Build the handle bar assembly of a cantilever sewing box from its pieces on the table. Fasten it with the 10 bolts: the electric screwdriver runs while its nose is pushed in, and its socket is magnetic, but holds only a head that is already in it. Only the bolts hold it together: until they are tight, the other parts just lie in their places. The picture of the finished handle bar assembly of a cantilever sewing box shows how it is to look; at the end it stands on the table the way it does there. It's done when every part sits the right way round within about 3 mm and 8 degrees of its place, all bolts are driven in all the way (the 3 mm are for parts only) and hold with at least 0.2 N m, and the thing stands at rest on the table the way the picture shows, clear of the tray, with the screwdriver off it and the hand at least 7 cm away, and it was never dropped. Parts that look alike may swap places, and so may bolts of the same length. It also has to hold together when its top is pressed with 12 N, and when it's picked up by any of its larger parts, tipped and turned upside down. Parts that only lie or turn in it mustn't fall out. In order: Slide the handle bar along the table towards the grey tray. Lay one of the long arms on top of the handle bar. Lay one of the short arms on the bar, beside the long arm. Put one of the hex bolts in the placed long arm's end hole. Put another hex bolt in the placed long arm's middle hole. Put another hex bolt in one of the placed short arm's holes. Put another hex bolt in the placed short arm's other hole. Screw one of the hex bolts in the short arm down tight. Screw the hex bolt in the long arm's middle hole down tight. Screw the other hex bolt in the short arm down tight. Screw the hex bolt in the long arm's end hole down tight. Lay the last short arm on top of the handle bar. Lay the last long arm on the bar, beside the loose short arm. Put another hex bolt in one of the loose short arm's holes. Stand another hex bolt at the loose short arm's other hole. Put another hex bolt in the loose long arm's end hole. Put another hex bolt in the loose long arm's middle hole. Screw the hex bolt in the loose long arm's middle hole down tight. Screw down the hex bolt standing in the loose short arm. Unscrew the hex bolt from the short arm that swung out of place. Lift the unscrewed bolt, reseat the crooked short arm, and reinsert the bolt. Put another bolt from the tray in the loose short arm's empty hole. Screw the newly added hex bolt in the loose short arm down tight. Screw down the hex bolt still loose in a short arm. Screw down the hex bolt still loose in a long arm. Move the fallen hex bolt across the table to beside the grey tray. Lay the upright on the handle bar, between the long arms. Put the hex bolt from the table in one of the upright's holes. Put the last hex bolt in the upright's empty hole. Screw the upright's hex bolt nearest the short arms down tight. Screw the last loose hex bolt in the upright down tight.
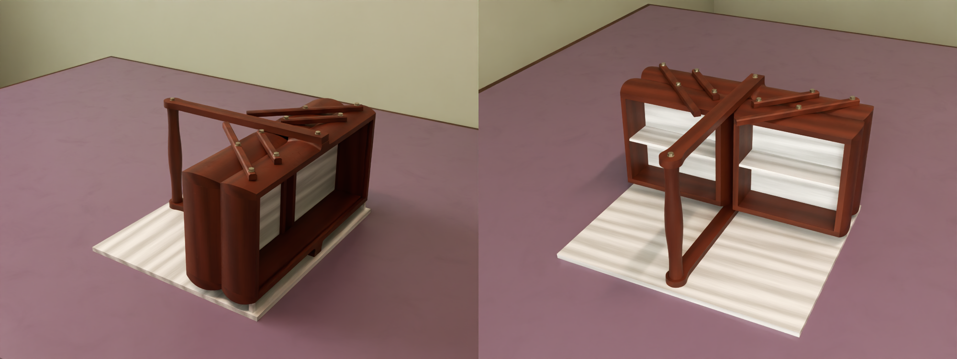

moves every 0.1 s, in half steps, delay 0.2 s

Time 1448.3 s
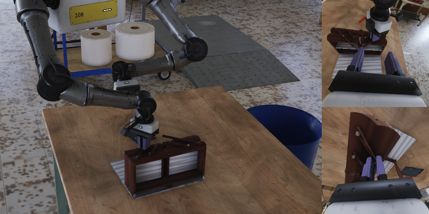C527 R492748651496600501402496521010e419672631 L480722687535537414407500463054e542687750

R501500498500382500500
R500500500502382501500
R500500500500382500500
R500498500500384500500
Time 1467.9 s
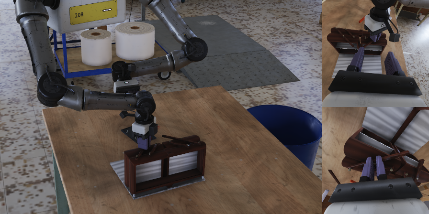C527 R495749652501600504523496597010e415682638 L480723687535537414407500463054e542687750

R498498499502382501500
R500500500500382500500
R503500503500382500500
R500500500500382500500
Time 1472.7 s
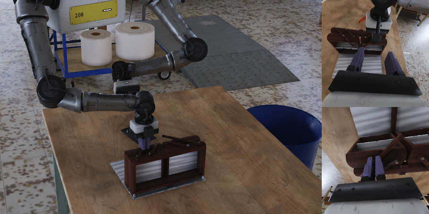C527 R495749650504600501598496517006e412692648 L480723688535537414407500463054e542687750

R500500497498618499500
R500500497498620499500
R500502497499620502500e505526549
R500502497500618500514
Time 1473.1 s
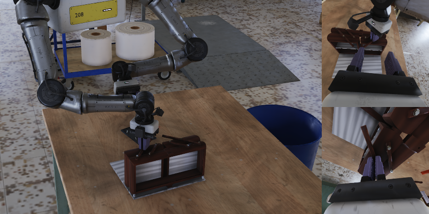C527 R494749648503600497575496434006e412698658 L480723688535537414407500463054e542687750

R498502499500556500504
R498500499500462500500
R498500499499400502500e495476451
R500500500500380500500
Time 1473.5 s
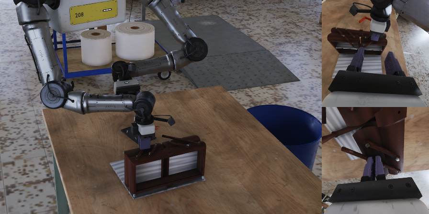C527 R493749648502600497547496412015e412700663 L480723687535537414407500463054e542687750

R500500500500378500500
R502498501500380500500e501468450
R500498500500382500500
R501500498502382501500
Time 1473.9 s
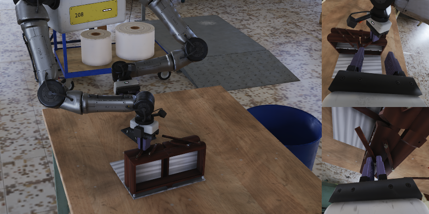C527 R495749649504600498596496472010e412694651 L480723687535537414407500463054e542687750

R500500500502380501500
R500500500500380500500e507466461
R498500499500382500500
R501500498502382501500
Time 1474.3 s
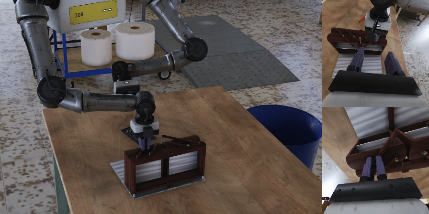C527 R495749650504600502575496566010e413687643 L480723688535537414407500463054e542687750

R502500501502380501500
R500498500500380500500
R498498499500382500500e513464474
R501500498502382501500
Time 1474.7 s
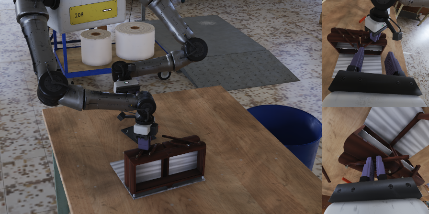C527 R495749652501600504506496600010e416680637 L480722687535537414407500463054e542687750

R503500500502380501500
R500500503500380500500
R499500502500382500500
R498500499500382500500e516468482
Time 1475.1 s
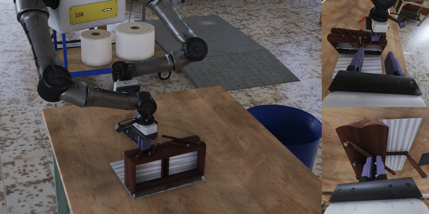C527 R493749652497600503419496558010e419673633 L480723687535537414407500463054e542687750

R501498498500380500500
R501498498500380500500
R502500501502380501500
R502500501502382501500
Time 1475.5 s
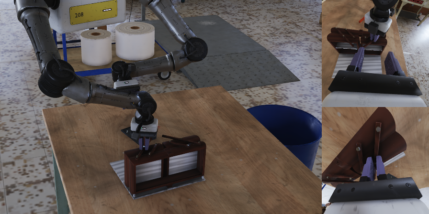C527 R492749651496600499401496484010e422667629 L480722687535537414407500463054e542687750

R502498501500382500500e518470492
R500498500500380500490
R500498500501380498500
R500500500501382498500
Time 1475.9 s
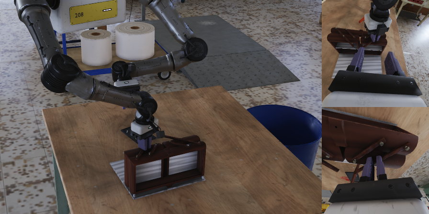C527 R492749649498600496451496413010e426661628 L480722687535537414407500463054e542687750

R500500500500412500500
R500500500499460502500
R502500501500490500500
hold
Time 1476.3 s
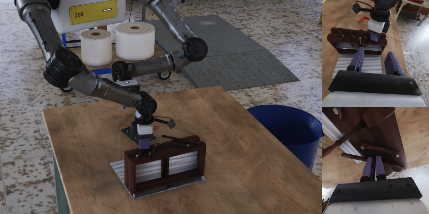C527 R493749648501600496522496402006e428658627 L480723687535537414407500463054e542687750

hold
hold
hold
hold
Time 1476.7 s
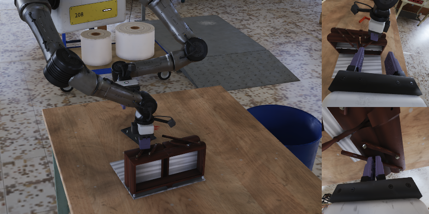C527 R493749648501600496522496403006e428658627 L480723687535537414407500463054e542687750

hold
hold
hold
R500500500500518500500
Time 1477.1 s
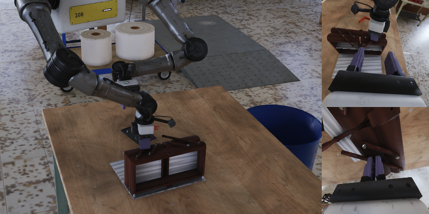C527 R493749648501600496522496403006e428658627 L480723687535537414407500463054e542687750

R500502500500564500500e494508500
R499502502500604500500
R500502503500618500500
R500502503501618498500
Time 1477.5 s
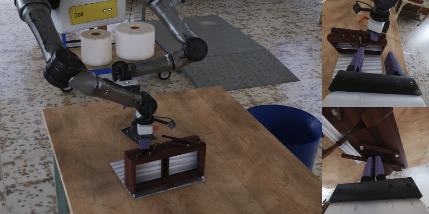C527 R492749648499600496479496402006e427660627 L480723687535537414407500463054e542688750

R500502503501620498500
R500502503501620498500e486524509
R502502504503620500500
R502502504503620500500
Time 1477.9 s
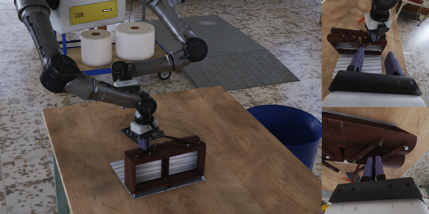C527 R492749650497600498416496445006e423666629 L480722687535537414407500463054e542687750

R502502504500618500500
R502502504501620498500
R502502504501620498500e485528514
R503502503501620498500
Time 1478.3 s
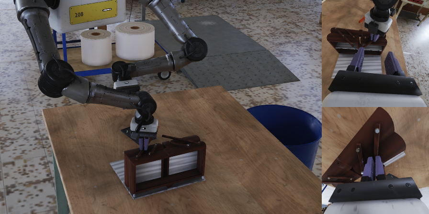C527 R492749651496600501405496530006e419672632 L480723687535537414407500463054e542687750

R503502503501620498500
R503502503501620498500
R503502503501620498500
R504502501500620497500e489530522
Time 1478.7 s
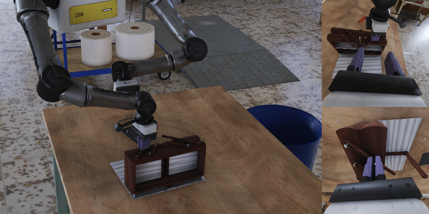C527 R494749652499600504475496597006e416678636 L480723687535537414407500463054e542687750

R504502501500620497500
R504502501500620497500
R504502501500620500500
R503502500500620500500e493530532
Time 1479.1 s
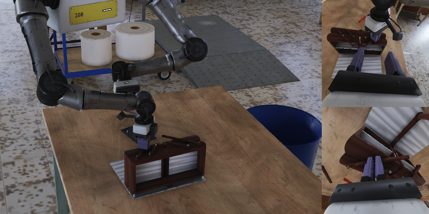C527 R495749651503600503560496580006e414685641 L480723687535537414407500463054e542687750

R504502498500620497500
R504502498498620499500
R504502498498618499500
R503502500498618499500e497530543
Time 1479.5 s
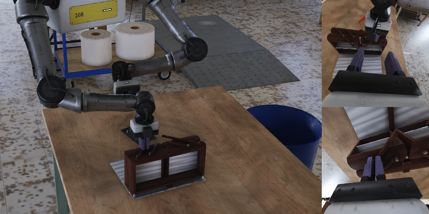C527 R495749649504600500600496503006e412692649 L480723687535537414407500463054e542687750

R501502498498620499500
R501502498500620500500
R501502498500620500500e503526551
R501502498498584499514
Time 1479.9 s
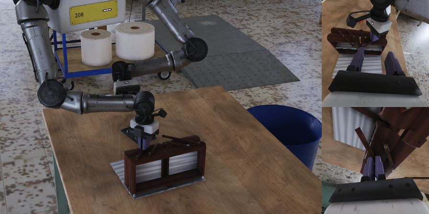C527 R494749648502600497565496424006e412699659 L480723687535537414407500463054e542687750

R500502500498490499504
R500500500500414500500
R500500500500384500500e497472446
R501500498500380500500
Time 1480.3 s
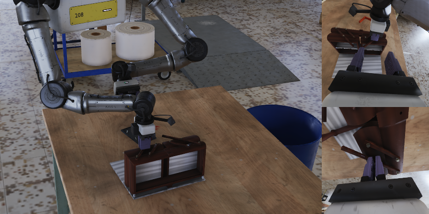C527 R494749648502600496553496415007e412699660 L480722687535537414407500463054e542688750

R500500497500380500500
R500498500500380500500
R500498500500382500500e504466456
R500500500502380501500
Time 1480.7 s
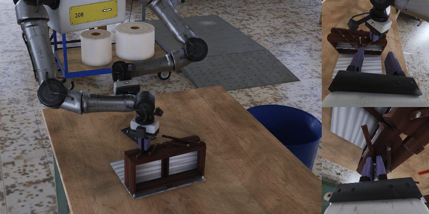C527 R495749649504600499600496499010e412693650 L480723687535537414407500463054e542687750

R501500498502380501500
R500500500500382500500
R500498500501382498500e509464465
R500498500500382500500
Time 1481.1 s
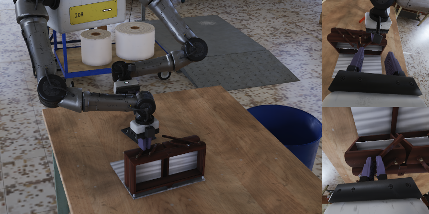C527 R496749651503600502571496570010e414686642 L480723687535537414407500463054e542687750

R501498498500382500500
R500500500502382501500
R500500500502380501500
R500500500500380500500
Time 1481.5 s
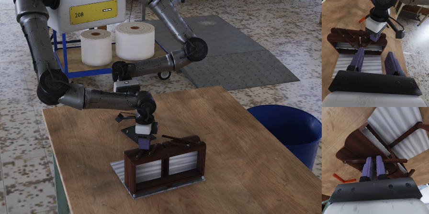C527 R494749652500600504479496598010e416678636 L480723688535537414407500463054e542687750

R500500500500380500500e516466479
R500500500500382500500
R500500500500382500500
R499500502500380500500
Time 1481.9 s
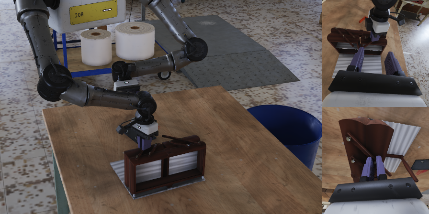C527 R493749652497600502410496544010e420672632 L480723687535537414407500463054e542687750

R500500500500380500500
R500500497500382500500e518468489
R498500499500382500500
R500500500500380500500
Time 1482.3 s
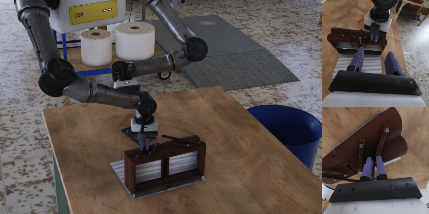C527 R492749650496600499410496458010e423666629 L480722687535537414407500463054e542687750

R500500503500380500500
R502500501500382500490
R501500498500380500500
R501500498500400500500e517476496
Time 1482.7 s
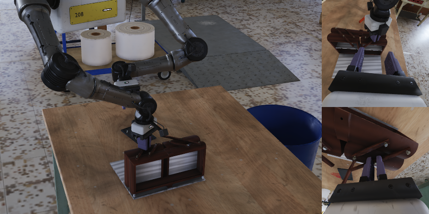C527 R492749649499600496466496406010e426660628 L480723687535537414407500463054e542687750

R500500500500446500500
hold
R502500501502498501500
hold
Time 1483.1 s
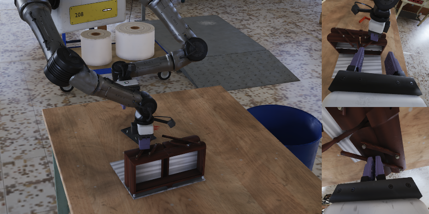C527 R493749648501600496523496403006e428657627 L480723687535537414407500463054e542687750

R502500501500500500500
hold
hold
hold
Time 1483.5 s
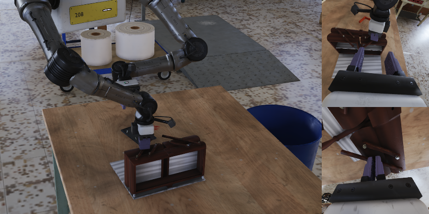C527 R493749648500600496523496403006e429657627 L480722687535537414407500463054e542687750

hold
hold
R502500501500508500500
R502500501500550500500
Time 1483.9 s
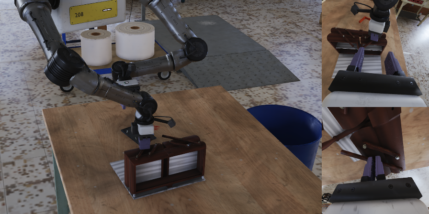C527 R493749648500600496523496403006e429657627 L480722687535537414407500463054e542687750

R502502501501594498500
R500502503501616498500
R500502503500620500500
R500502503500620500500e486522507
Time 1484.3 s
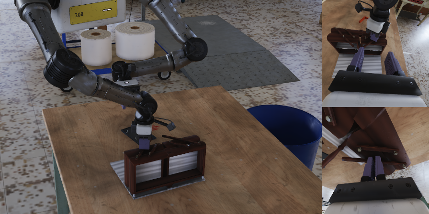C527 R492749649499600496477496403006e426661628 L480722687535537414407500463054e542687750

R500502503501620498500
R500502503501620498500
R502502504500620500500
R502502504500620500500
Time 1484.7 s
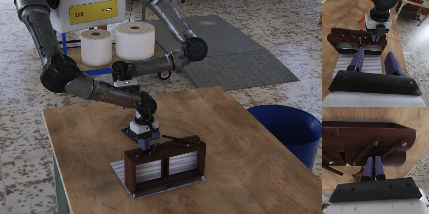C527 R492749650496600499405496468006e422666629 L480722687535537414407500463054e542687750

R502502504501620498500e485528511
R503502503501620498500
R503502503503620500500
R503502503501620498500
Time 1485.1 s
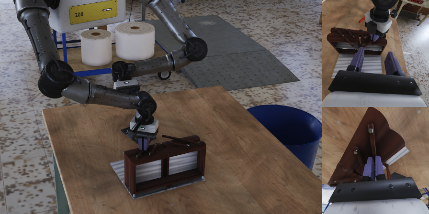C527 R492749651497600502416496553006e419672632 L480723687535537414407500463054e542687750

R503502503501620498500e484530518
R503502503501620498500
R503502503501622498500
R503502503498622499500
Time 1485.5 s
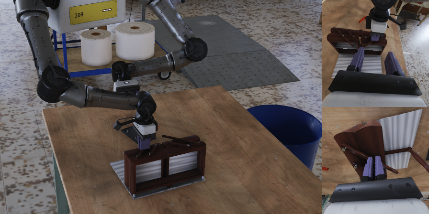C527 R494749652500600504489496599006e416679636 L480723687535537414407500463054e542687750

R503502500498620499500e489530528
R503502500500620497500
R503502500501620498500
R503502500501620498500
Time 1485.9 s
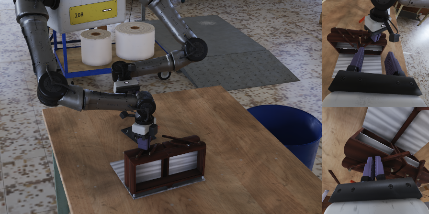C527 R495749651503600503562496578006e414686642 L480722687535537414407500463054e542687750

R503502500498620499500e494530534
R503502500500620500500
R501502498500620500500
R501502498498620499500
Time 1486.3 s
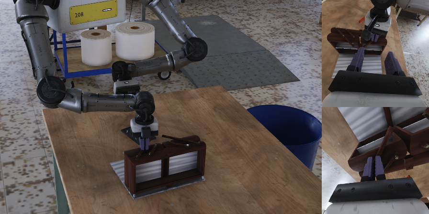C527 R495749649504600499599496489006e412693650 L480723687535537414407500463054e542687750

R500502500498620499500e499528544
R500502500500620500500
R500502500500604500514
R500500500500522500504
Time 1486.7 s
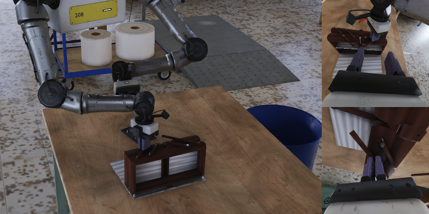C527 R494749648502600497553496416006e412699660 L480722687535537414407500463054e542687750

R500500500500432500500e495484466
R500500500500388500500
R498500499500380500500
R500500500500380500500e500468452
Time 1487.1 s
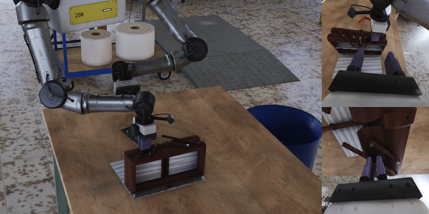C527 R494749648502600497565496424010e412697657 L480723687535537414407500463054e542687750

R498500499500382500500
R500498497500382500500
R500498500502382501500
R500498500502382501500e509466460
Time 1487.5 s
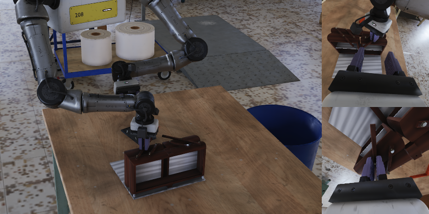C527 R495749649505600499600496504010e412691647 L480722687535537414407500463054e542687750

R498500499500382500500
R500500500500382500500
R502500501502382501500
R501500498502382501500e514464472
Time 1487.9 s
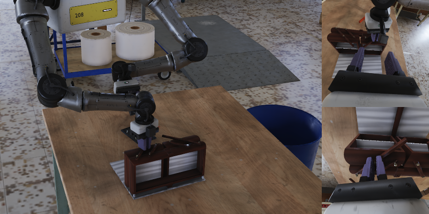C527 R495749651503600502559496580010e414684640 L480722687535537414407500463054e542688750

R500498500500382500500
R500498500500382500500
R499500502500382500500
R500500500500382500500
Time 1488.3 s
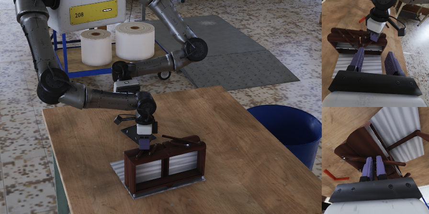C527 R494749652500600504475496597010e417677634 L480722687535537414407500463054e542687750

R500500500502380501500e517466483
R500500500502380501500
R500500500500382500500
R500500500500382500500
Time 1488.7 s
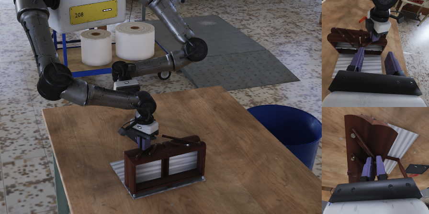C527 R492749652496600502405496530010e420670631 L480722687535537414407500463054e542687750

R500498500500382500500
R501498498500382500500e518468489
R500500500500382500500
R500500500500382500500
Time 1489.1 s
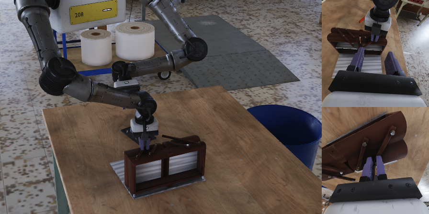C527 R492749650497600498416496445010e424664629 L480722687535537414407500463054e542687750

R500500500500382500490
R500500500500382500500
R500500500500390500500
R502500501502430501500e513482498
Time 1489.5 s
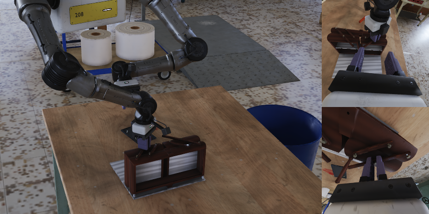C527 R492749648500600496490496401007e427659627 L480723687535537414407500463054e542687750

R502500501502474501500
hold
hold
hold
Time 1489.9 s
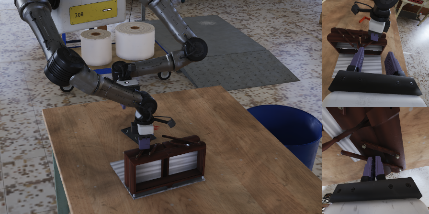C527 R493749648500600496521496402006e429657627 L480723687535537414407500463054e542687750

hold
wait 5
R502502501500536500500
R502502501500584500500
R502502501500612497500
